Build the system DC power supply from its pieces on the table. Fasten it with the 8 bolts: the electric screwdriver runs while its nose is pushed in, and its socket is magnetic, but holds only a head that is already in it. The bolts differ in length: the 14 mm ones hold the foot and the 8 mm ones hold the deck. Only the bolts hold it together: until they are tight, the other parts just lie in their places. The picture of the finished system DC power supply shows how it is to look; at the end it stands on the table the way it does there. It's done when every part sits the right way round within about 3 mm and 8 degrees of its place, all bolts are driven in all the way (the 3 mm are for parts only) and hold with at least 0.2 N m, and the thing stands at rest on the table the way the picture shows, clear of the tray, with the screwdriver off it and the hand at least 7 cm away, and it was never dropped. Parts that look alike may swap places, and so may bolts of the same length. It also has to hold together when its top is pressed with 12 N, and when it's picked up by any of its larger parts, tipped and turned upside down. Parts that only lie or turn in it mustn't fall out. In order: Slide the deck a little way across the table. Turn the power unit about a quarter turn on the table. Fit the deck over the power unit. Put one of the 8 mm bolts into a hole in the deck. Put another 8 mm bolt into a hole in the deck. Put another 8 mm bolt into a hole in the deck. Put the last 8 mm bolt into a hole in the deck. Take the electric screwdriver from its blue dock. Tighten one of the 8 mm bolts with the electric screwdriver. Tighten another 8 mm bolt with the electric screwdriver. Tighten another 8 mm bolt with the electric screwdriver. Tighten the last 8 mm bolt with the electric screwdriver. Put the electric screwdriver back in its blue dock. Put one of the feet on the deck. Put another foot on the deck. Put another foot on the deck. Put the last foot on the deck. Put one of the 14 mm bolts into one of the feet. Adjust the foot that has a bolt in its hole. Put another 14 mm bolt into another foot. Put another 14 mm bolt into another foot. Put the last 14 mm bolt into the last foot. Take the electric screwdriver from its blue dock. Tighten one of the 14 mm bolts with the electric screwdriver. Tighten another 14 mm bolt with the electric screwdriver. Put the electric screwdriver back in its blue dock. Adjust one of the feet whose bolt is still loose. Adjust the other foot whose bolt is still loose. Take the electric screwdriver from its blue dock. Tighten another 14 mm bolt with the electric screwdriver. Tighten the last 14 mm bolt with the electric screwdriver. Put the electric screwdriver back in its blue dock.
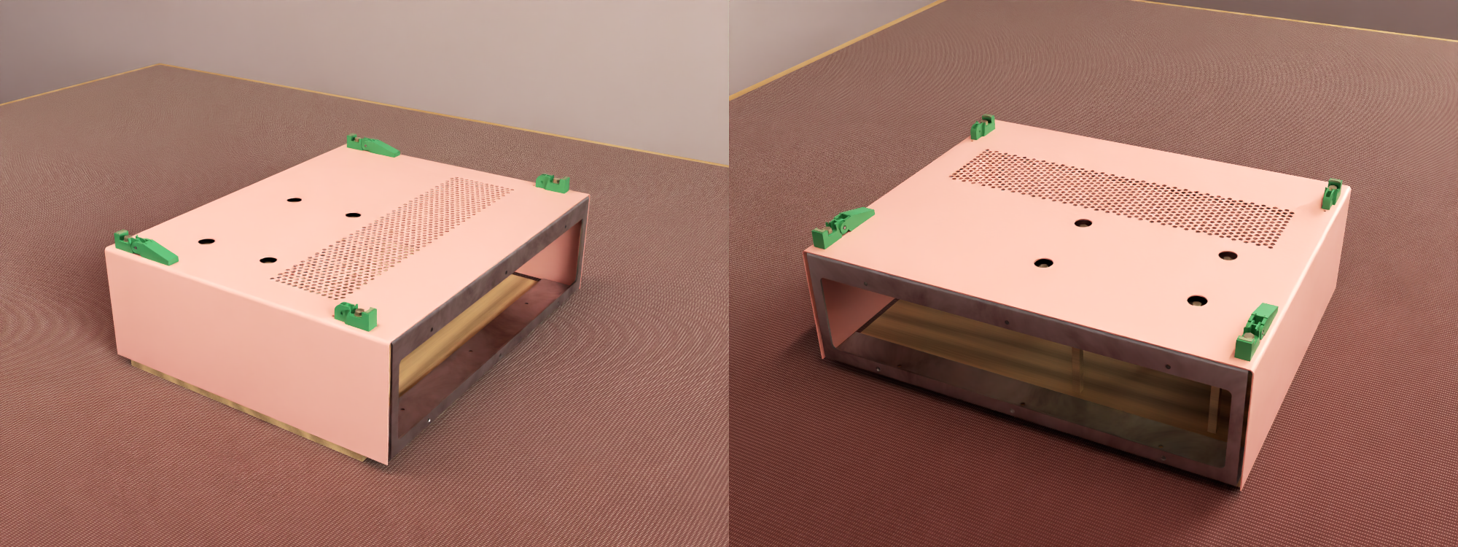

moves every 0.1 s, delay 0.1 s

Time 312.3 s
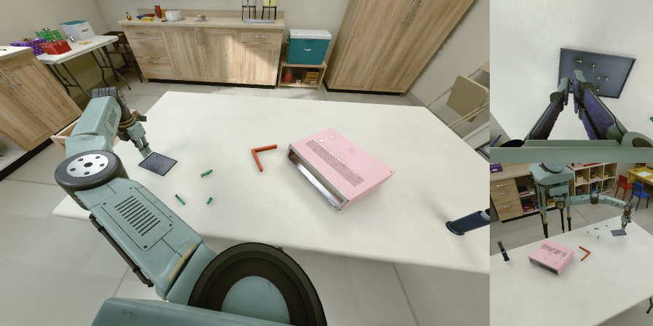C549 R386627375500600500596500471006e426566293

B482475500
B479469500
B479468500
B480470500
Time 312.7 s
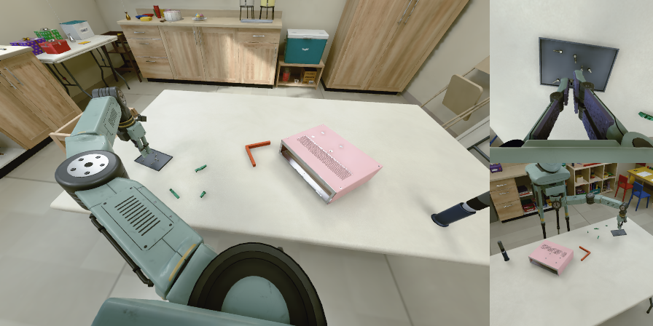C549 R386626375500600500596500471006e427566292

B484475500
B489484500
hold
hold
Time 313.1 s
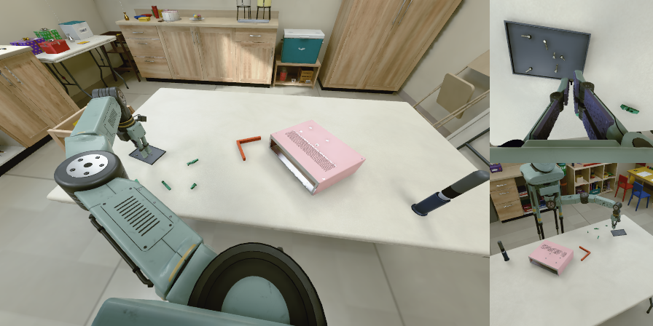C549 R386626375500600500596500471006e424566294

hold
hold
hold
hold
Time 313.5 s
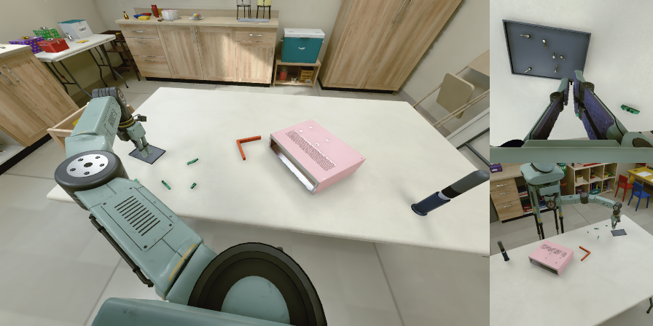C549 R386626375500600500596500471006e425566294

hold
hold
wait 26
R505497501500497500500
R511494503500494500500
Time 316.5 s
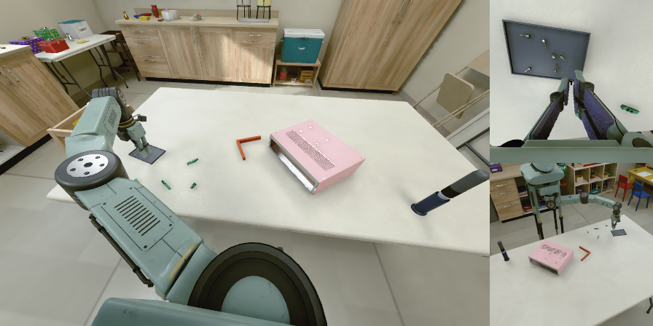C549 R387626375500600500596500473006e425565293

R520493506500490500500
R529494508500485500500
R537496511500481500500
R543497514500478500500
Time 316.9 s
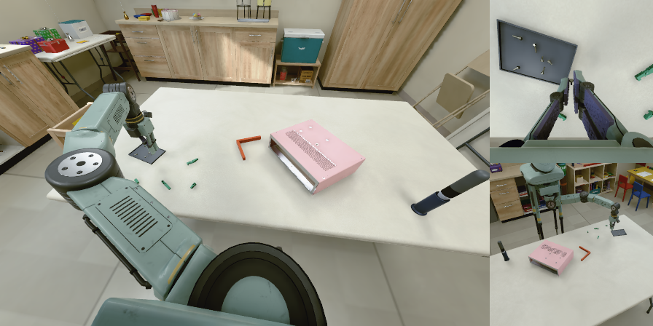C549 R399623379500600500600500495006e425562292

R545498515500477499500
R545499515500477499500
R547501516500477500500
R548502515500477500500
